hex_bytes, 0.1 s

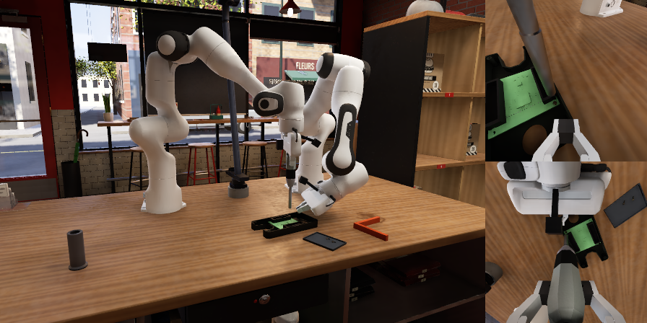R 175 220 1175, 1 100 0, 4 0 -100, 34. L 219 410 1196, -86 51 -3, -3 0 100, 0. Camera 451, 0 18 98, 100 0 0

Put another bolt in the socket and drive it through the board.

7FF8007F4800800800FFD8037FA7ED800800800FFF
